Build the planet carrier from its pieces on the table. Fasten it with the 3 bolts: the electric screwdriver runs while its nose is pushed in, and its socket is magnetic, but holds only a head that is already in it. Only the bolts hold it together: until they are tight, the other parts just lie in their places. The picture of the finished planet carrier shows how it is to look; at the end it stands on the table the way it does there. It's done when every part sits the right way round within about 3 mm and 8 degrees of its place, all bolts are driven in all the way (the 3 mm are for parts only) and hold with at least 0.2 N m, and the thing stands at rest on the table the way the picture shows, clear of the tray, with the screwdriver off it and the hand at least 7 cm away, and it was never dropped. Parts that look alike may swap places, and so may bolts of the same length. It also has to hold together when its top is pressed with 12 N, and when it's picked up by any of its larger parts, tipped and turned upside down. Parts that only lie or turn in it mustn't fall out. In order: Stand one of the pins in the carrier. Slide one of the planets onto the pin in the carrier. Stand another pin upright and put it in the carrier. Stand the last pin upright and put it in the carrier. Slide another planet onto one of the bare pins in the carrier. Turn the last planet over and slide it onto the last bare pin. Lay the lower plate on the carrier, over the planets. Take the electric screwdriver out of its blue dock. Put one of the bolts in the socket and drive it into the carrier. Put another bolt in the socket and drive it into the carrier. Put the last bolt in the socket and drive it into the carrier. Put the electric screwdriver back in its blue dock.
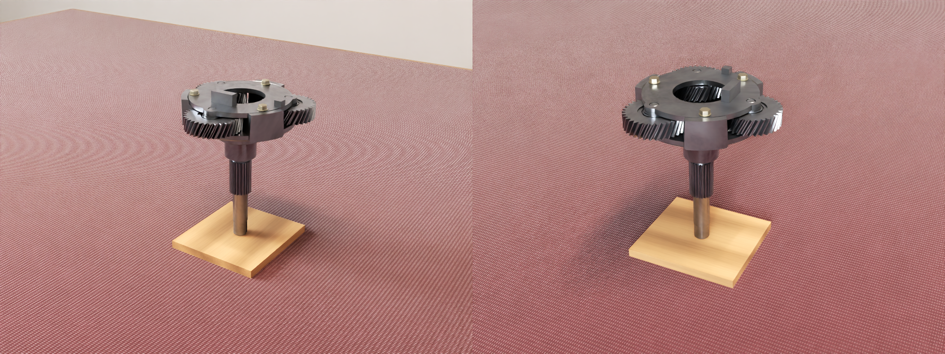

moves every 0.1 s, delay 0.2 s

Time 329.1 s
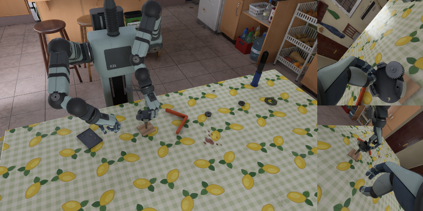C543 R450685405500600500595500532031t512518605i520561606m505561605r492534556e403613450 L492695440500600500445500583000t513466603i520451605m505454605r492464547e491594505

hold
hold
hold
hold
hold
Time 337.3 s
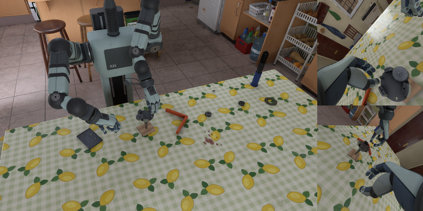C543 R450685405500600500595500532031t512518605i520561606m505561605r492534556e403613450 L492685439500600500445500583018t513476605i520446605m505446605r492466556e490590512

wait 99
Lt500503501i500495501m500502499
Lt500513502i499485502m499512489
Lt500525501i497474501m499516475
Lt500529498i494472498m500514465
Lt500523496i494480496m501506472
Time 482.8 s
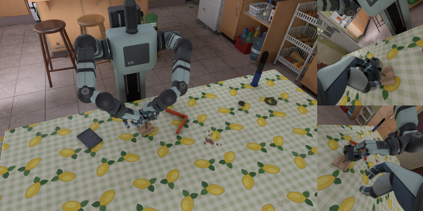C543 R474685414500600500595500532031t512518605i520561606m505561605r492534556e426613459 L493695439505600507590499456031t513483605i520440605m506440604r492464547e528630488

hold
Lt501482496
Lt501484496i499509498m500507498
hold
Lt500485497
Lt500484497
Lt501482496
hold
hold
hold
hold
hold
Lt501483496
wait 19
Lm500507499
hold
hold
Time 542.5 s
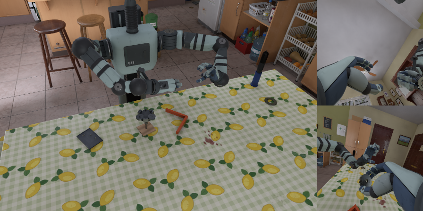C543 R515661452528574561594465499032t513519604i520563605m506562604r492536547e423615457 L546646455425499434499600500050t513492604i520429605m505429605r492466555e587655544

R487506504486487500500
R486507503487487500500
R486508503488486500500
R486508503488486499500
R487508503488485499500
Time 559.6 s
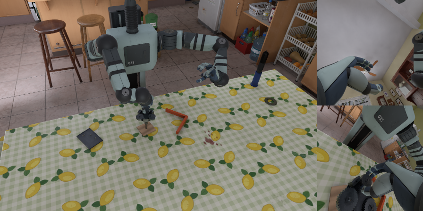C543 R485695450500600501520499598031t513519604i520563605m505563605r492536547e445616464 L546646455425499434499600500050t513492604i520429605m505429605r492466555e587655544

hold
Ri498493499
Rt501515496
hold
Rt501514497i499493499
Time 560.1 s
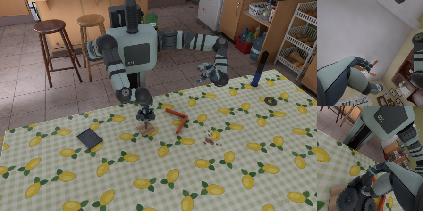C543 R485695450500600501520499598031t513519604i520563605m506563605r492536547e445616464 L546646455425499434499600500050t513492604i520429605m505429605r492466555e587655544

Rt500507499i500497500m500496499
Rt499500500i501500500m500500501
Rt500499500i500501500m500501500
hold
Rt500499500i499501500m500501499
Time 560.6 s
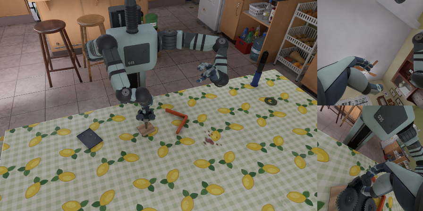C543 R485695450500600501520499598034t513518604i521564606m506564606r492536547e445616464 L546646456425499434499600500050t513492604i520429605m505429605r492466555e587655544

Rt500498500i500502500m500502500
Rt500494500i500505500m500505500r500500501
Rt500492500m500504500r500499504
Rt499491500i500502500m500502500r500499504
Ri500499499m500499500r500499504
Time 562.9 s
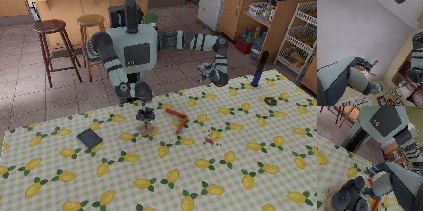C543 R485686450500600502520498598045t512510605i520567605m506567605r492534555e440612464 L546646455425499434499600500050t513492604i520429605m505429605r492466555e587655544

hold
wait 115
Lt500501500i499500500
Lt500504501i498496501m499508498
Lt500510501i496489501m499522486
Lt500515499i495486499m499530470
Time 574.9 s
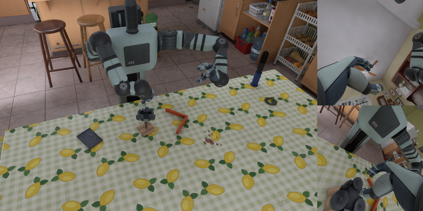C543 R486685450500600502520498598045t512510605i520567605m506567605r492534555e439612464 L546646455425499434499600500051t513493605i520428606m505431605r492466555e587655544

Lt500514498i494488497m501524462
Lm501512472
Li498496499
hold
Lm500500498
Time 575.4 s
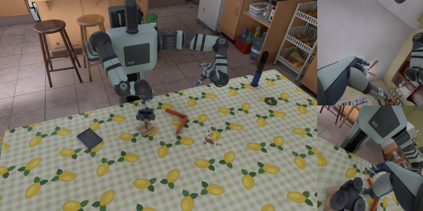C543 R486685450500600502520498598045t512510605i520567605m506567605r492534555e439612464 L546646455425499434499600500060t512510603i513411604m505463564r492466555e587655544

Lm500500499
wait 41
R499498501 L498498501
R499493501e499495498 L498492501
R498485501e500486498 L499484501
R498477501e500479498 L499476502e500479499
R498473502e500475498 L498473501e500476498
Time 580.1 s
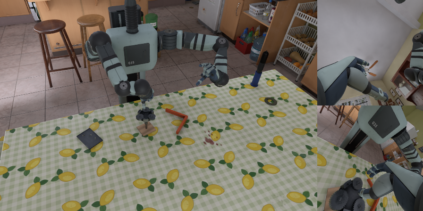C543 R486683450500600502520498598045t512510605i520567605m506567605r492534555e439609464 L546644455425499434499600500061t513510603i513411604m505463562r492466555e587652544

R499472501e501474498 L498472501e499473498
R499474501e501475497 L498473501e499474497
R499479500e502479496 L498478501
R499487501e502486496 L498487500
R499495501 L499495500e500498498
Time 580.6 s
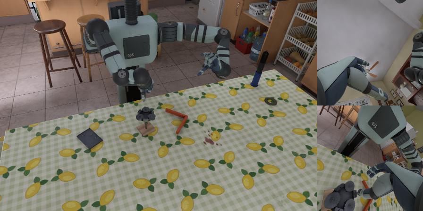C543 R486669450500600501520499598045t512510605i520567605m506567605r492534555e439596464 L546630456425499434499600500061t513510603i513411604m505463562r492466555e587638544

Re500502497
Le500503500
hold
L498500502
R498499501
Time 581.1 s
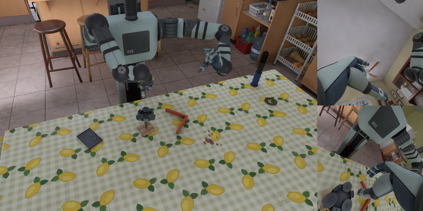C543 R486667450500600502520498598045t512510605i520567605m506567605r492534555e439595464 L546628455425499434499600500061t513510603i513411604m505463562r492466555e587638544

B500501500
B503508500
B508519500
B513531500
B517542501
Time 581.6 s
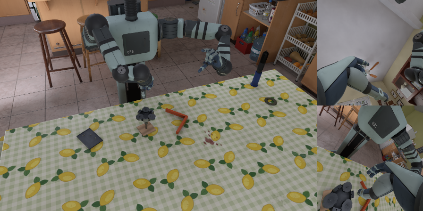C543 R487667450500600502520498598045t512510605i520567605m506567605r492534555e443594464 L547628456425500434500600500061t513510603i513411604m505463562r492466555e591638544

B520550501
B521555501
B522556501
B521554501
B519548501
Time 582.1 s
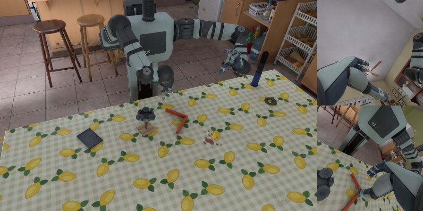C543 R515667450500600502519498598045t512510605i520567605m506567605r492534555e471594463 L575628455425499434499600500061t513510603i513411604m505463562r492466555e620638544

B516540500
B512530500
B507518500
hold
hold
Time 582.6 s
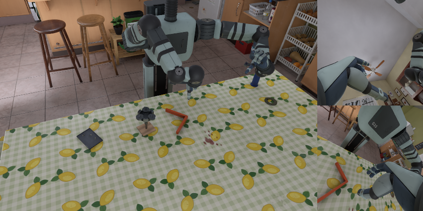C543 R539667449500600502519498598045t512510605i520567605m506567605r492534555e492594463 L599628455425499434499600500061t513510603i513411604m505463562r492466555e641637544

hold
hold
hold
hold
hold
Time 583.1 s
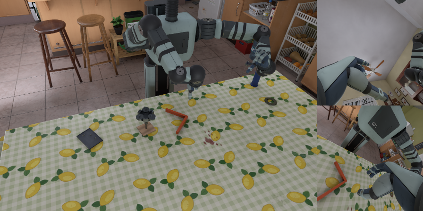C543 R538667449500600502519498598045t512510605i520567605m506567605r492534555e492594463 L599628455425499434499600500061t513510603i513411604m505463562r492466555e640638544

hold
hold
hold
hold
hold
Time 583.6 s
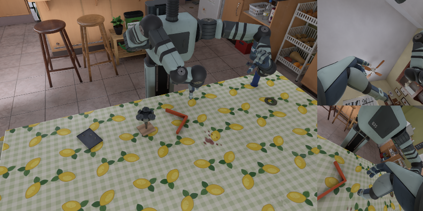C543 R539667450500600502519498598045t512510605i520567605m506567605r492534555e492594463 L599628455425499434499600500061t513510603i513411604m505463562r492466555e641638544

hold
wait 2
Lt500496501i500501500
L499502501500500498500t500492500i500504501
L500506500501499494500t500489496i500507501
L503512501502499488500t500488491i500509498
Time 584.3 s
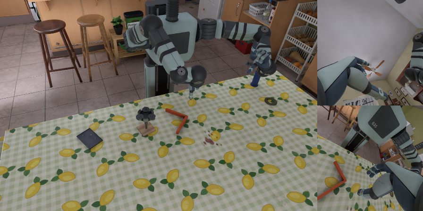C543 R539667450500600502519498598045t512510605i520567605m506567605r492534555e492594463 L599628455425500434500600500056t513507604i513413604m505463562r492466555e641638544

L505517502502499483500t500489488i500510493
L507523504503499478500t500490490i500510489
L509528506503500475500t501490494i500509489
L511529509502502473500t501490498i500509493
L512529511502504473500t501490499i501509497
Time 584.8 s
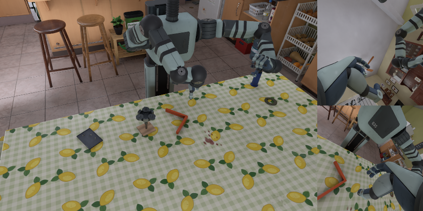C543 R539667450500600502519498598045t512510605i520567605m506567605r492534555e492594463 L603640456431527433532594505030t513489591i513430595m505463562r492466555e641633549

L514528514502506474500t501490499i501510499
L516528517502508474500i501510500
L518528520502510474500t499502500i500502499
L519528522502512474500t500496498i501508496m500500498r500500498
L521528522502514475500t501487494i503515492m500500497
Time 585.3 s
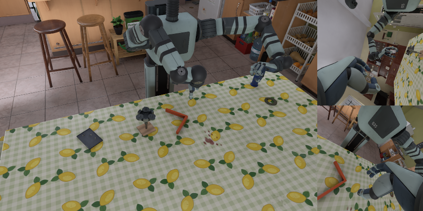C543 R539667450500600502519498598045t512510605i520567605m506567605r492534555e492594463 L612658464445560443573568501012t514477590i514443591m505463562r492466555e641625553

L523528522503515477500t502482492i503518491r500500497
L525529523503516478500t502485494i502513495m500500497
L525528524503517479500t500509504i498490507m500500503r500500502
L526527523503518481500i496489506r500500503
L527527523504519482500i496489505
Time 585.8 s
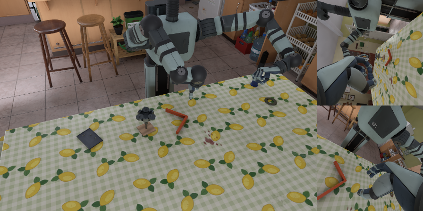C543 R539667449500600502519498598045t512510605i520567605m506567605r492534555e492594463 L626674477461583459592533479000t515466586i519456587m505463559r492466553e637615545

L528528522505519483500t499505502
L528528521505520484500
L529527522506520485500t500501501i499500500e491507471
L529526522506520486500
L530526521507521487500
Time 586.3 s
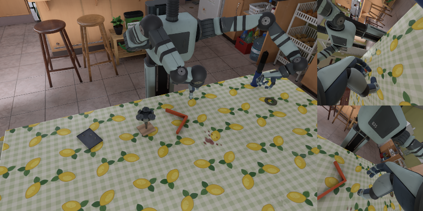C543 R539667449500600502519498598045t512510605i520567605m506567605r492534555e492595463 L642690489477595478585509448009t514476590i515445591m505463563r492466555e633616530

L530528519508521487500
L529529516508520489500
L526528514508518490500
L519527511507514492500
L510524508504509495500
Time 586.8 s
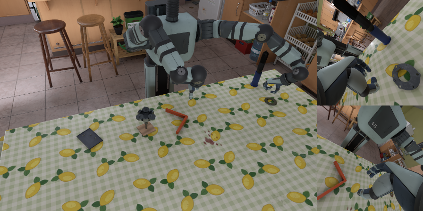C543 R539667449500600502519498598045t512510605i520567605m506567605r492534555e492595463 L659706500493600498561503421010t515476591i515445591m505463563r492466555e630629518

L504519505502504498500
L500513503
L498506501500500499500
hold
L498499501
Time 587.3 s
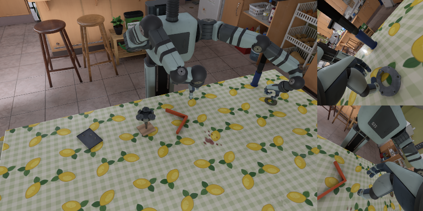C543 R539667450500600502519498598045t512510605i520567605m506567605r492534555e492595463 L663715502497600503555504416010t515476591i515445591m505463563r492466555e629638516

hold
hold
L498499501
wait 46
L499500502
L499502503
L500503504
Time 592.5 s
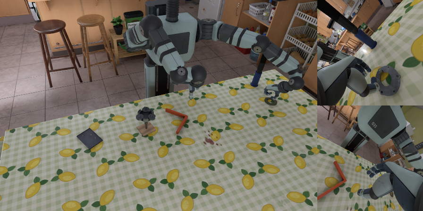C543 R539667449500600502519498598045t512510605i520567605m506567605r492534555e492595463 L663716502497600503555504416010t515476591i515445591m505463563r492466555e629638516

L500503504
L500503504500500499500
L500504504
L500504504
L500503504
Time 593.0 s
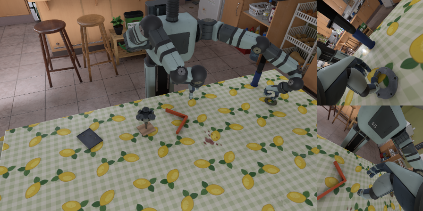C543 R539667450500600502519498598045t512510605i520567605m506567605r492534555e492595463 L664718503498600503555503416010t515476591i515445591m505463563r492466555e630640516

L500503504
L499503504
L499504503
L498504502
L498504501
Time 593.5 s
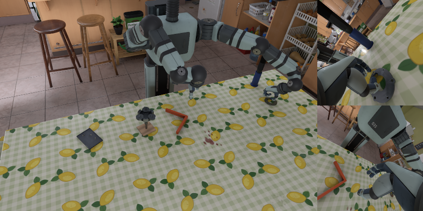C543 R539667450500600502519498598045t512510605i520567605m506567605r492534555e492595463 L664721505498600503555503416010t515476591i515445591m505463563r492466555e630642517

L498503500
L498502501
L498501501
hold
L498500501
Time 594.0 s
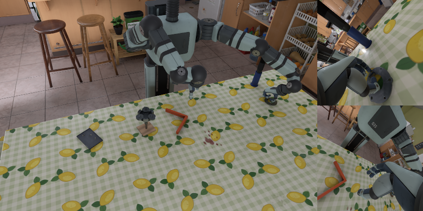C543 R539667449500600502519498598045t512510605i520567605m506567605r492534555e492595463 L664723505498600503555503416010t515476591i515445591m505463563r492466555e630644517

hold
L498500501
L499500501
L498499501
hold
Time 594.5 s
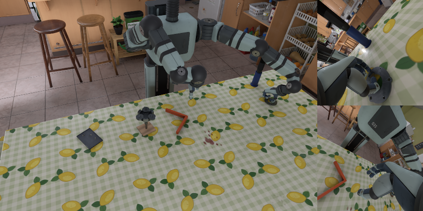C543 R539667450500600502519498598045t512510605i520567605m506567605r492534555e492595463 L664723505498600503555503416010t515476591i515445591m505463563r492466555e630644517

hold
hold
Li500500501
hold
hold
hold
Li500499500
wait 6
Lt500499500
Lt500498500i500501500
Lt500497499i500502499m500500499
Lt500495498i500505498m500500497r500500498
Lt500494498i501506498
L499498501m500500497r500500497
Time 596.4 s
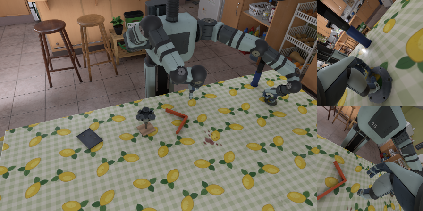C543 R539667450500600502519498598045t512510605i520567605m506567605r492534555e492595463 L664723505498600503555503416007t515474590i515446591m505463562r492466555e630644517

Lt500497499i500503499m500500497
L498499501t500497499i500502499r500500498
Lt500505502i500498502m500500504r500500503
L498500502t500503502
Lt500500501i500501501m500500503r500500502
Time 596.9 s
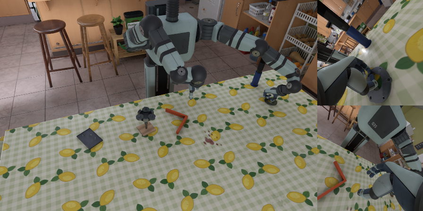C543 R539667449500600502519498598045t512510605i520567605m506567605r492534555e492595463 L664723505498600503555503416000t515468588i516452589m505463558r492466552e630644517

L498500501t500495498i500504498m500500498r500500498
Lt501494497i501505498
Lt501495498m500500497
Lm500500497r500500498
Lt500495498i500503499r500500498
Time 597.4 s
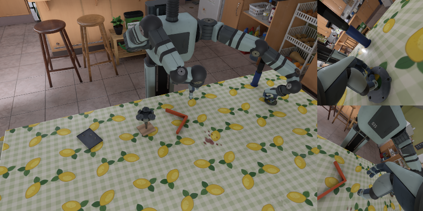C543 R539667449500600502519498598045t512510605i520567605m506567605r492534555e492595463 L664724505498600503555503416000t515470589i516453589m505464559r492466553e630645517

Li500504499m500500497r500500498
Lt501495498r500500498
Lm500500497r500500498
Lt502494498r500499498
Lt501494497m500499498
Li501504499r500499499
Lm500499499r500499499
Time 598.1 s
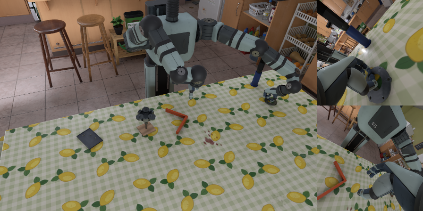C543 R539667450500600502519498598045t512510605i520567605m506567605r492534555e492595463 L664724505498600503555503416000t515469590i516454590m506463553r492465548e630645517

hold
Lr500499499
hold
hold
hold
hold
hold
hold
hold
hold
hold
hold
hold
hold
hold
Lt501493497
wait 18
L499498501
L498497502
L498494502i500505498
L498488501
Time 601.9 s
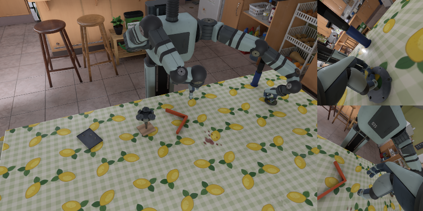C543 R539667449500600502519498598045t512510605i520567605m506567605r492534555e492595463 L664723505498600503555504416000t515468590i516454591m506462553r492464547e630644517

L498481501
L498474501t502493496
L498469501
L498466501
L498464501
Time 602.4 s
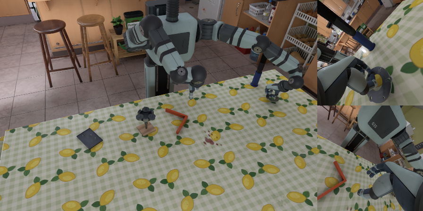C543 R539667449500600502519498598045t512510605i520567605m506567605r492534555e492595463 L664713505498600503555503416000t515469591i516454591m506462553r492464547e630636517

L498463502
L498464502
L498465502
L498470502
L498478501
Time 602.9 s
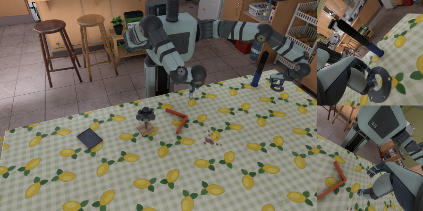C543 R539667450500600502519498598045t512510605i520567605m506567605r492534555e492595463 L664694505498600502555503416000t515469591i516454591m506462553r492464547e629622519

L498487501
hold
hold
hold
hold
